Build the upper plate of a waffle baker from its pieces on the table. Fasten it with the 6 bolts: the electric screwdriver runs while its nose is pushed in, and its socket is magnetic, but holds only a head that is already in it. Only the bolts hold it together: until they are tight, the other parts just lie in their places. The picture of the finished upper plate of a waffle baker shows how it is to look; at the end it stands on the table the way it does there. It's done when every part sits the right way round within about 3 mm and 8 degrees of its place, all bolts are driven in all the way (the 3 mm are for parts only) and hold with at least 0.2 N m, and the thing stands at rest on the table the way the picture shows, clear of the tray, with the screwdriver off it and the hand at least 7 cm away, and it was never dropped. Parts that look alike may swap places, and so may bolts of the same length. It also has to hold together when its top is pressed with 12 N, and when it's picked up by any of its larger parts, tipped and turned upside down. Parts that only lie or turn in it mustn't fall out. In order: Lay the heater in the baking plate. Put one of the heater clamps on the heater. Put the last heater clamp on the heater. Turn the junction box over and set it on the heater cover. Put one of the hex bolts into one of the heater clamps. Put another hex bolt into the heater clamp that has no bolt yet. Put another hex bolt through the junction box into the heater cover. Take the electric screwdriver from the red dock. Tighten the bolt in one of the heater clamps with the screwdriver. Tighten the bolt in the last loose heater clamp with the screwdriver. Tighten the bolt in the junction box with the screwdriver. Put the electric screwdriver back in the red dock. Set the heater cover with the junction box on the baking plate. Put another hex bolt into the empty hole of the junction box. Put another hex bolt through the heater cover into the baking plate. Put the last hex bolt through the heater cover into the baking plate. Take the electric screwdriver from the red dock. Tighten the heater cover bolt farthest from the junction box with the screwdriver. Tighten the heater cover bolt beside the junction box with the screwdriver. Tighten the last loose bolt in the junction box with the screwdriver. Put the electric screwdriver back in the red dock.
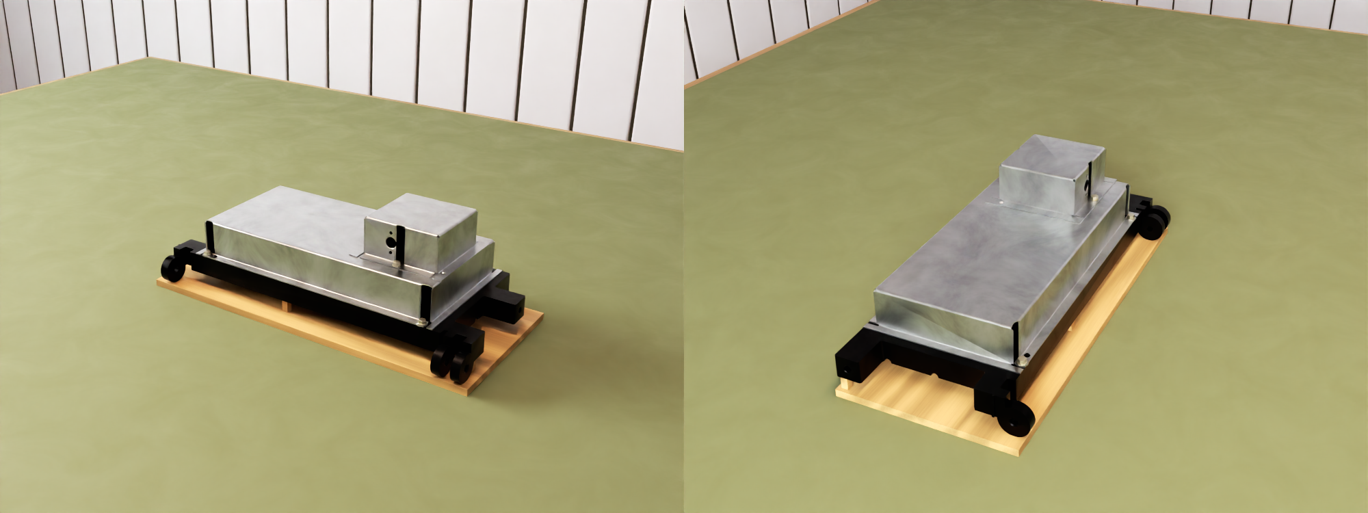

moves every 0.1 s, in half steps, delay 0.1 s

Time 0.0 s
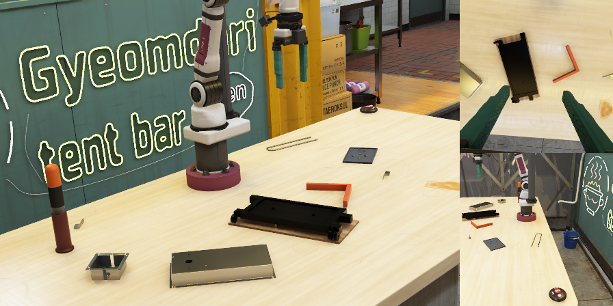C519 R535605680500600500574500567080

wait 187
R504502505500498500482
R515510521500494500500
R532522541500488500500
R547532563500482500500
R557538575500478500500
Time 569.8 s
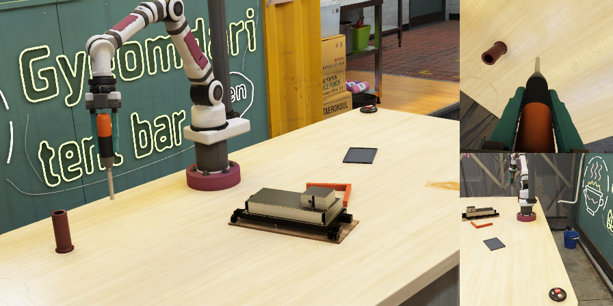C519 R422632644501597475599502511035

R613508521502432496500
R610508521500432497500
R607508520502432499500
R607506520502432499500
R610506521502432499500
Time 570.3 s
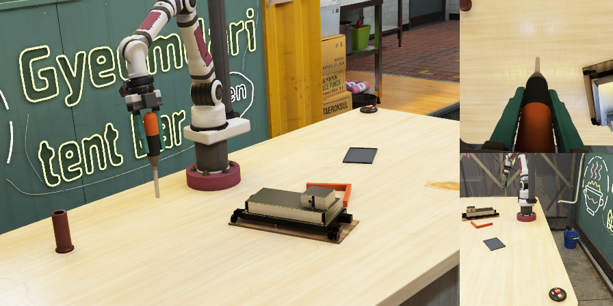C519 R451635649515597482575501566035

R610508521500432497500
R610508523500432497500
R608508525500432497500
R608508525502432499500
R607508523502432499500
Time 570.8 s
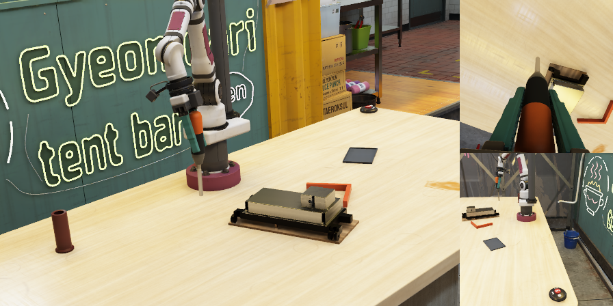C519 R479637655522597494524501597035

R602508523500434497500
R592508520500442497500
R571508514500454497500
R549508509500468497500
R528510506500484497500
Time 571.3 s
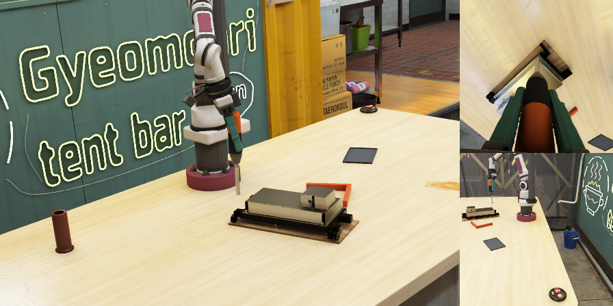C519 R499640659523597505478500597035

R513512503500494500500
R506510501
R503506500
R500502500
hold
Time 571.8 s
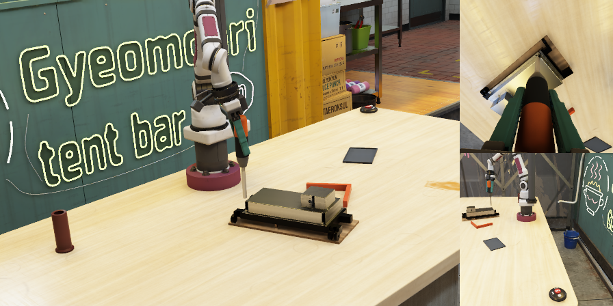C519 R501642660523597506475500597035

hold
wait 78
R500504500
R497516500
R497524500
R499526498
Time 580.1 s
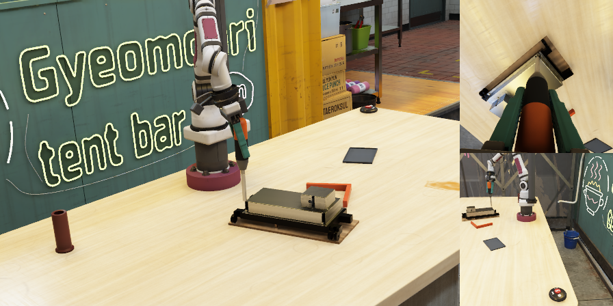C519 R501646660523597506475500597035

R502520499
R501516502
R501510502
R501506502
R501504502
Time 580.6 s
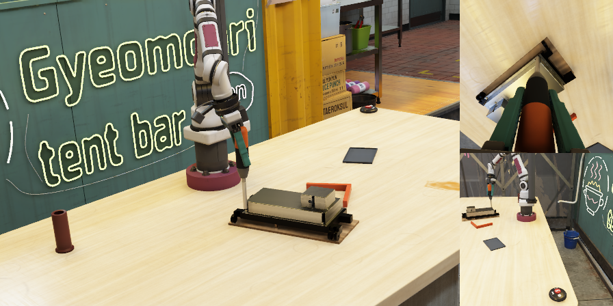C519 R501650660523597506475500597035

hold
R501500502
hold
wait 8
R500500500
hold
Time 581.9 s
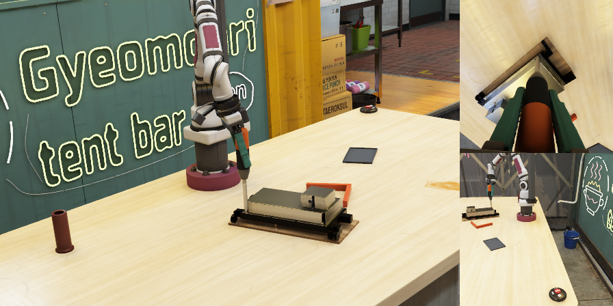C519 R501651660523597506475500597035

R500502500
hold
R500502500
hold
R500506500
hold
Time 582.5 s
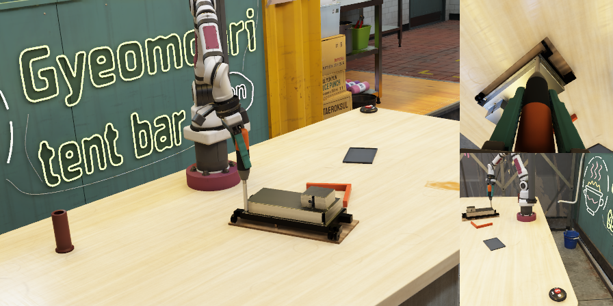C519 R502651660523597506475500597035

R498506501
R498508501
R498508501500500500500
hold
R500506500
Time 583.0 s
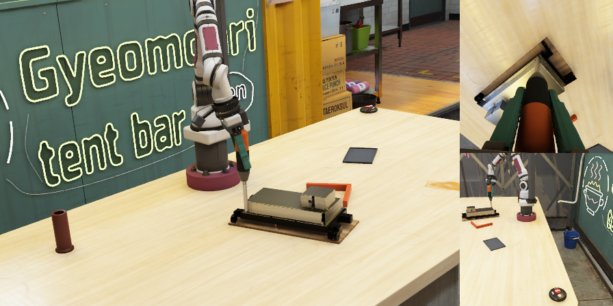C519 R501652660523597506475500597035

hold
R500504500
hold
hold
hold
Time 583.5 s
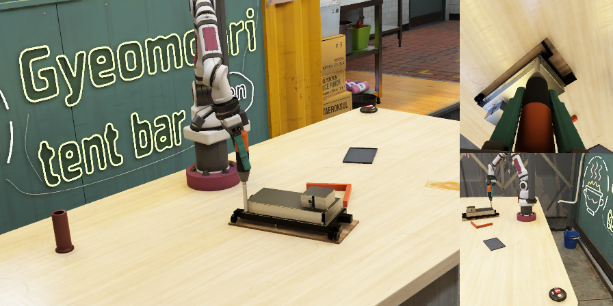C519 R501652660523597506475500597035

hold
hold
hold
hold
hold
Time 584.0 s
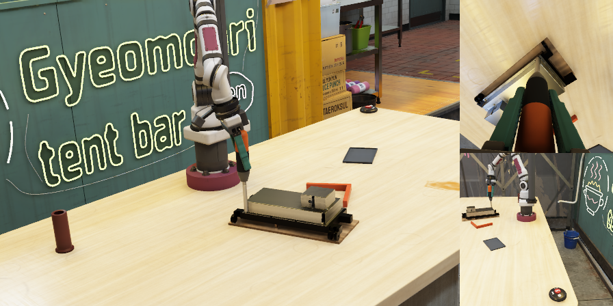C519 R501652660523597506475500597035

hold
hold
R500506500
R502508499
R502508499
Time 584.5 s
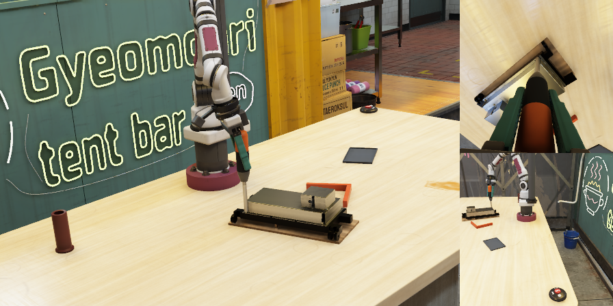C519 R501653660523597506475500597035

hold
R500508500
hold
R500508500
R502508499
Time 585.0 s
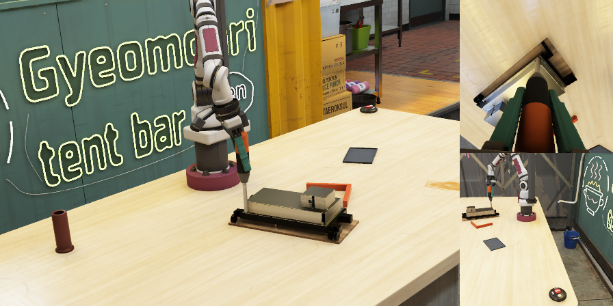C519 R501653660523597506475500597035

hold
hold
R500508500
hold
R501508502
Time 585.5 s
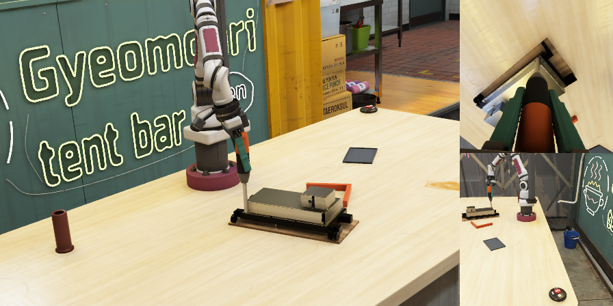C519 R501653660523597506475500597035

hold
hold
R502508499
hold
hold
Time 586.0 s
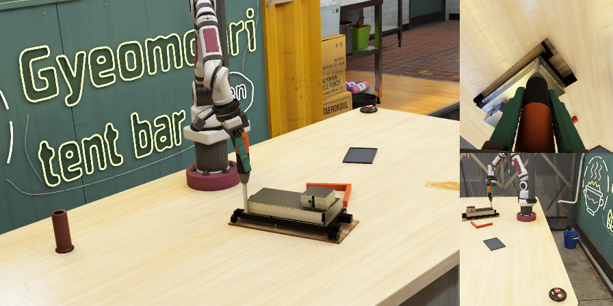C519 R501654660523597506475500597035

hold
hold
hold
hold
hold
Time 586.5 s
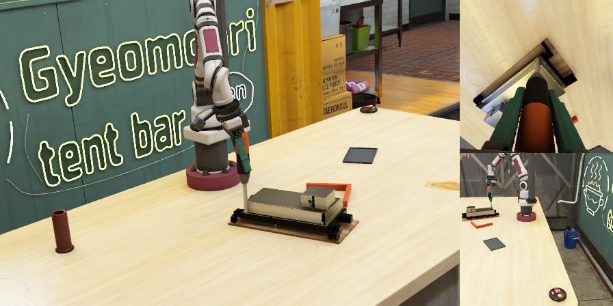C519 R501654660523597506475500597035

hold
hold
hold
hold
hold
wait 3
